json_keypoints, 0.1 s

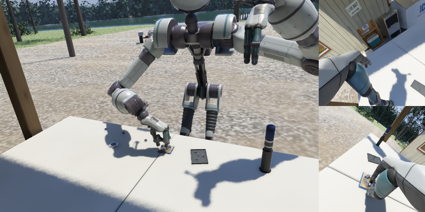R 574 -26 35, 0 7 -100, 6 100 7, 12, tips 21 37 153, 23 83 156, 9 54 93. L 591 377 508, 0 0 -100, -100 0 0, 119, tips 21 14 152, 30 -130 154, 6 -130 154. Base. Camera 1448 436 675, -81 -43 -39, -43 90 -8
{"right": {"points": [574.1, -34.3, 154.8, 573.3, -41.7, 34.0, 575.3, -10.1, 36.2], "thumb": [21.2, 36.5, 152.8], "index": [22.5, 83.5, 155.9], "middle": [8.8, 53.9, 93.0]}, "left": {"points": [591.4, 377.1, 627.5, 521.5, 377.4, 507.8, 660.5, 377.4, 507.3], "thumb": [21.4, 13.5, 151.9], "index": [29.9, -129.6, 153.6], "middle": [5.8, -130.1, 154.5]}, "base": [0.0, 0.0, 0.000]}

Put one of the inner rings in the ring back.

{"right": {"points": [584.2, -33.7, 177.5, 583.5, -40.6, 56.8, 585.4, -10.6, 58.8], "thumb": [21.2, 36.4, 152.8], "index": [23.0, 79.9, 154.9], "middle": [8.7, 54.0, 93.2]}, "left": {"points": [591.1, 377.2, 627.6, 521.2, 377.5, 507.8, 660.2, 377.5, 507.3]}, "base": [0.2, -0.3, 0.000]}
